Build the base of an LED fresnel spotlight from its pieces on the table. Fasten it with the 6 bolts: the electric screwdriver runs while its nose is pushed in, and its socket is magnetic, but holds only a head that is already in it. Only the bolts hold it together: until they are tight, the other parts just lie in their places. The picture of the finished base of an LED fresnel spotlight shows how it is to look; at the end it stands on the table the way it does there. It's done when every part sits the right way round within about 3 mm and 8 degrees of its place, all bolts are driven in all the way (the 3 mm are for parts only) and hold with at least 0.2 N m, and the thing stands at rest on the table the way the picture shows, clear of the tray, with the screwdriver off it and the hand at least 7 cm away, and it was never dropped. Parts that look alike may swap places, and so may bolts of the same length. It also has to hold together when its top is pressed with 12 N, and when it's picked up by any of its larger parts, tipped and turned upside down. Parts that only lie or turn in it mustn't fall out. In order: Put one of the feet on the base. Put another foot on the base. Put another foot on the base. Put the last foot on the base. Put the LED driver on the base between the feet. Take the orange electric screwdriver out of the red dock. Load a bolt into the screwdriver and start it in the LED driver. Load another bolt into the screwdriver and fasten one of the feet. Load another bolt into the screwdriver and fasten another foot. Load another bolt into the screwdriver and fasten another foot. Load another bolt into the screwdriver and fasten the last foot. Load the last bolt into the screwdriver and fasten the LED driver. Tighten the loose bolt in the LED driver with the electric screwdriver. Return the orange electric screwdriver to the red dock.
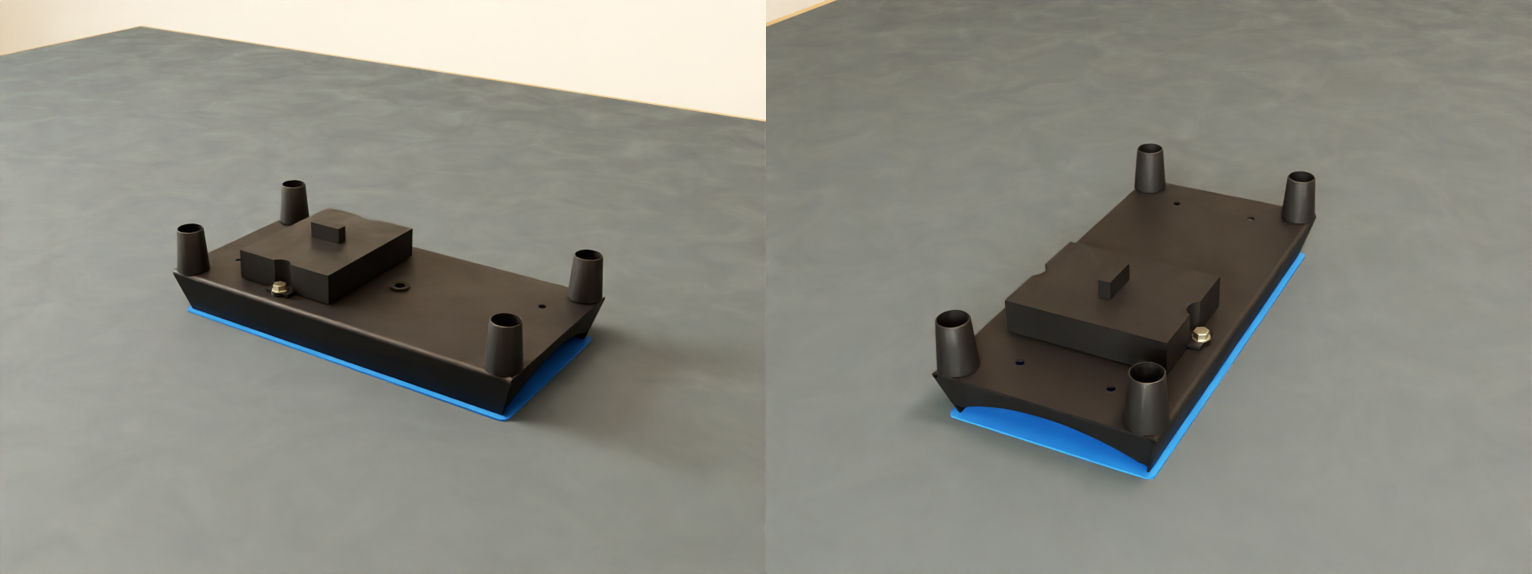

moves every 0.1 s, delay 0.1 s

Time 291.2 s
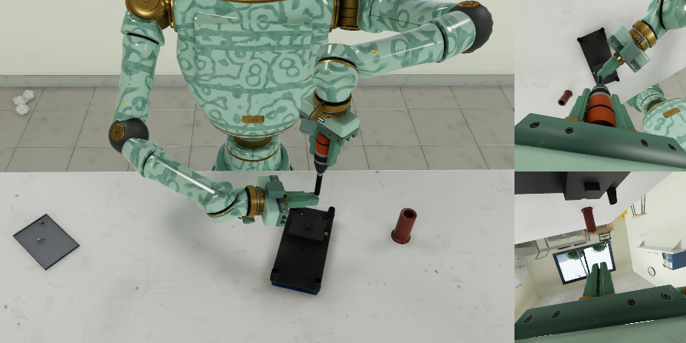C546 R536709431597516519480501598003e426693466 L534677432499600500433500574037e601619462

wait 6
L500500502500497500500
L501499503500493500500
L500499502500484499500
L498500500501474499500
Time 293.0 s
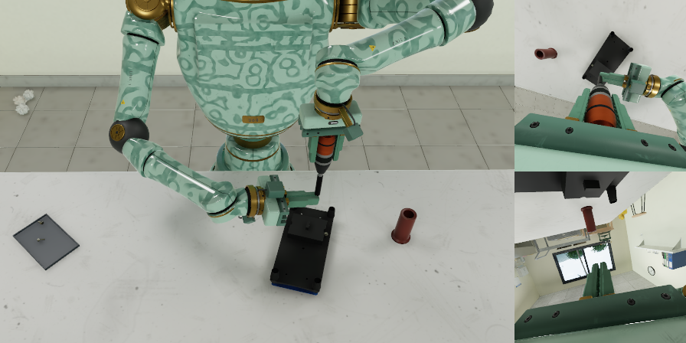C546 R536709431597516520480501598002e426693466 L534677431499600500402499481037e598609465

L499498501
L500498501500501500500
L500498500501505500500
hold
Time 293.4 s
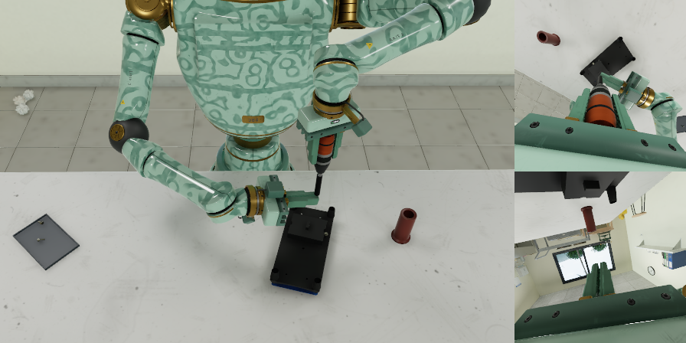C546 R535709431597516520480501598003e426693466 L534677431500600500407500464037e597607466

hold
hold
hold
hold
hold
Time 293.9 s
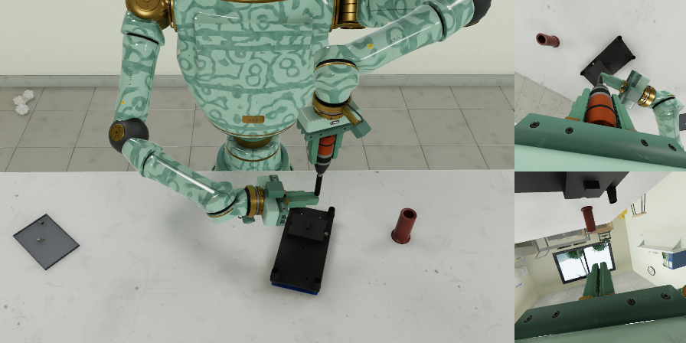C546 R535709431597516519480501598003e426693466 L534677431500600501406500466037e597607465

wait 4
R500500501500500500521
hold
hold
hold
R501502501
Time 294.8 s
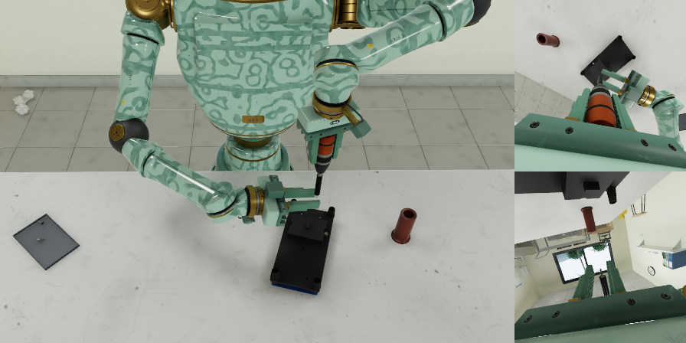C546 R535709431597516519480501598024e426694466 L534677431500600501406500466037e597607465

R504510501
R506516501
R506516501
R504512502
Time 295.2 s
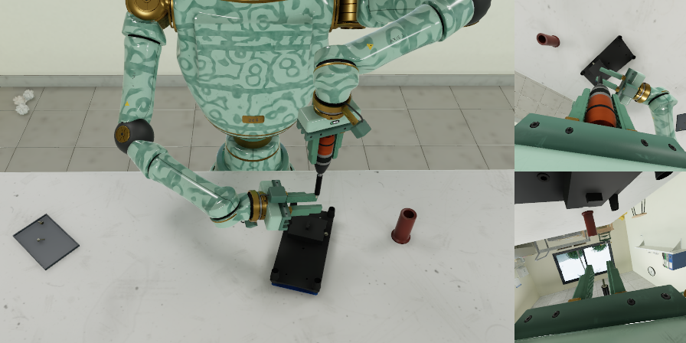C546 R537714431597516520480501598024e429695467 L534677431500600501406500466037e597607465

R502506501
hold
hold
hold
hold
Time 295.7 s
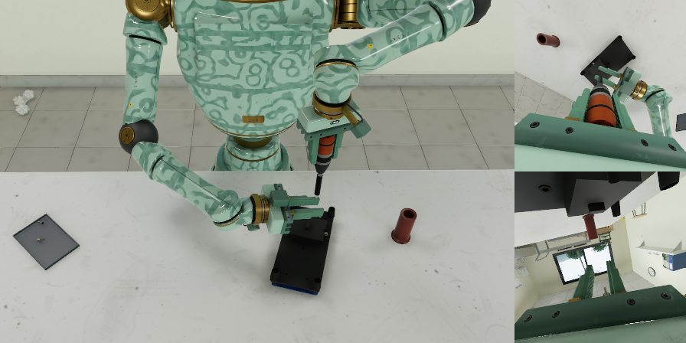C546 R538717431597516520480501598024e431696468 L534677431500600501406500466037e597607465

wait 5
L500498501
R494500500 L500493500
R485500498 L499486498
R473501498497500503500 L499491488
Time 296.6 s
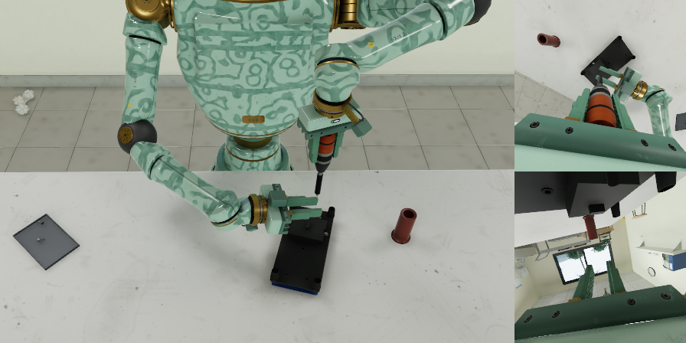C546 R537717431597516520480501598024e430696468 L534675430500600501406500466037e597607466

R461502498494499506500 L499505473
R453504498491498510500 L500518462
R449507500487497514503 L501524459
R448507502483495517500 L502525460
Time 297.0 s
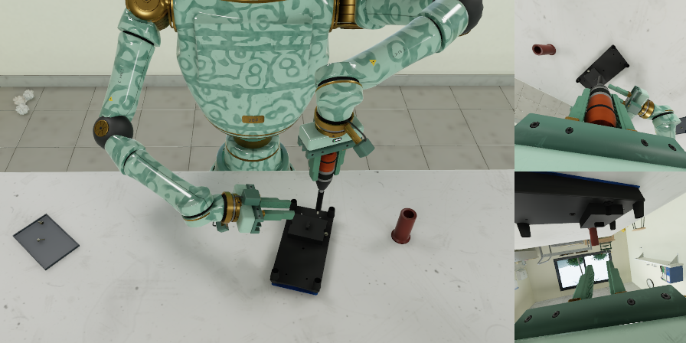C546 R519718430594529518478509597026e417693469 L534679417500600502406501466037e593610461

R447507503483493519495 L502525460
R446507502483492520500 L502527461
R446507502483491520500 L502528464
R446506503484489520500 L501526473
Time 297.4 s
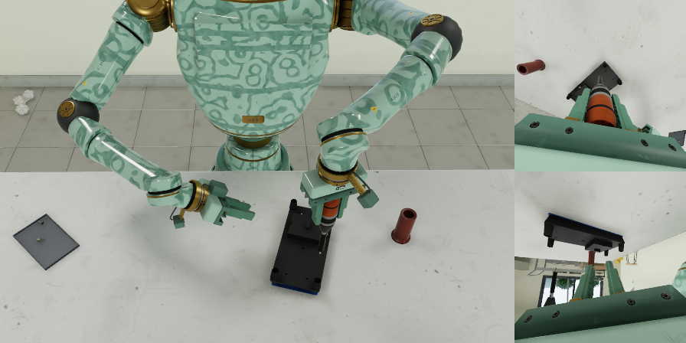C546 R495722431580559515464526590022e399682470 L535692400500600502406501466037e585621453

R444507504484487520500 L500525482
R443507505483484519500 L500522490
R444507504482480517503 L499516497
R445506503482476515500 L499508501
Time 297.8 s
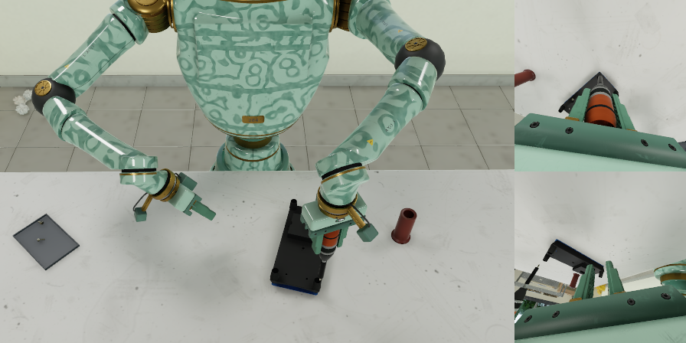C546 R471725432557581511439534571022e387672473 L535703393500600501406500466037e578631450

R446505504483473514494 L500502501
R445504503483469513500
R445503501483465512500
R446502501484462511500
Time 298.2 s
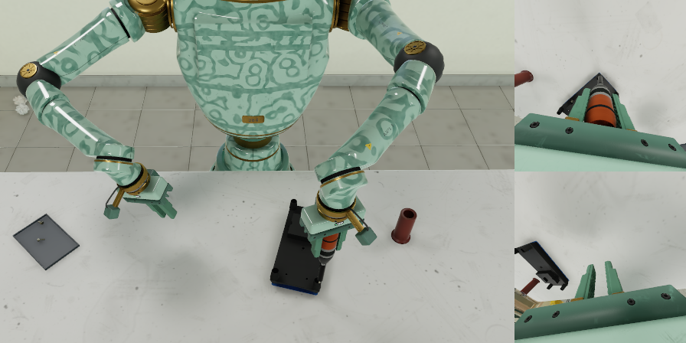C546 R447727433536593507410533529019e378666480 L535704393500600501406500466037e578633449

R448501502486460509500
R452502503487458508500
R453503503488456507503
R457503502490457506500
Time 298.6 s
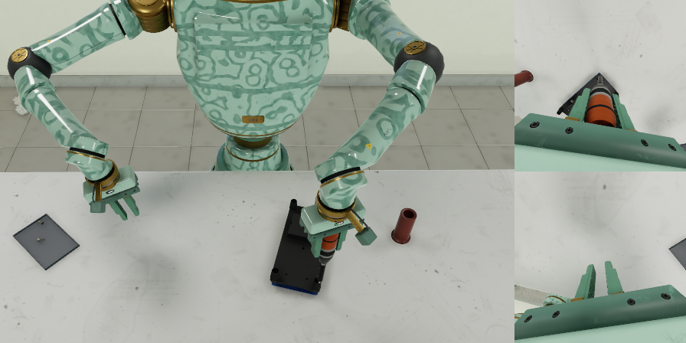C546 R425728434521598503409521464019e372662488 L535704393500600501406500466037e578633449

R458503502492457505494
R460503503493456504500
R462503504493456503500
R462502503494456503500
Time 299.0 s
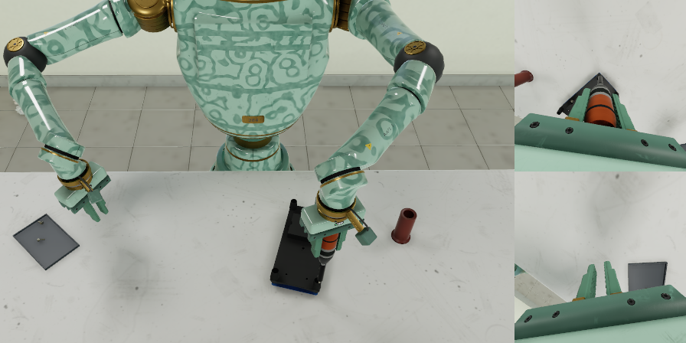C546 R406730435513599502451508413016e368659495 L535704393500600501406500466037e578633449

R461502503494456504500
R461503503495455504500
R461502503496456504503
R463504503497458504500
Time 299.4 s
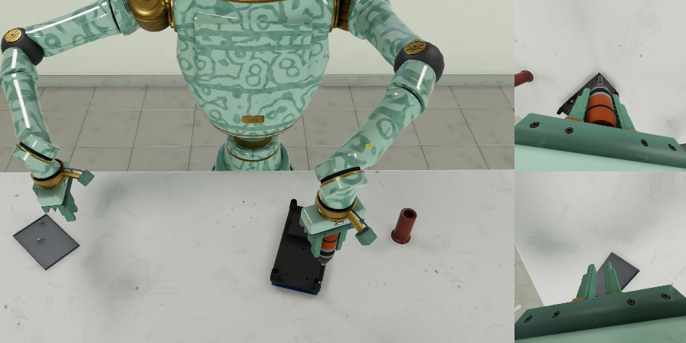C546 R389731436507600501517500401016e365657501 L535704393500600501406500466037e578633449

R465506502497458504497e497495505
R470513502498464503500
R476521501499472503500
R486523501499483502500
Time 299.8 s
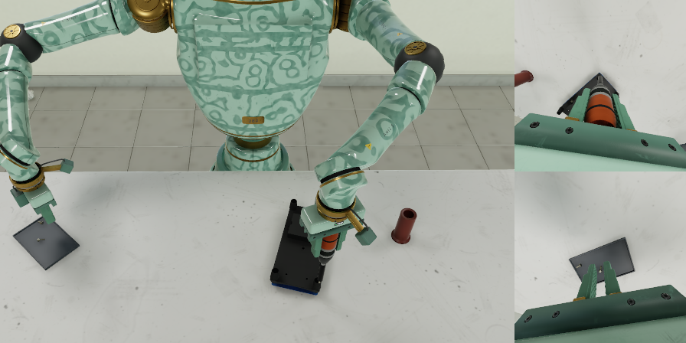C546 R374736436501600501568500427014e364656503 L535704393500600501406500466037e578633449

R494518502499493501500
R498511502
hold
R501500500
